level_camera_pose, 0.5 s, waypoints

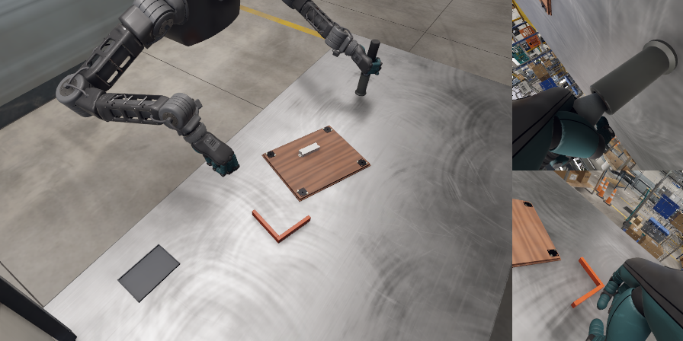R -98 789 669, 0 100 0, 90 0 -43, 7, tips 17 31 106, 18 62 108, 7 44 75, -10 40 66. L 514 837 1261, 97 22 12, -6 -28 96, 0, tips 37 -65 102, 20 -35 72, 5 -34 71, -9 -30 67. Base. Camera 962, 0 76 65, 100 0 0
R475697417500600500590500457007t500500500i500500500m500500500r500500500 L629709565597522512494472596000t500500500i500500500m500500500r500500500 B500500500

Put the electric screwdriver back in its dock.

R476697417500600500590500457006i500499500r500500501 L629710566597522513493472596000t498500500i501495495m500495494r499493492
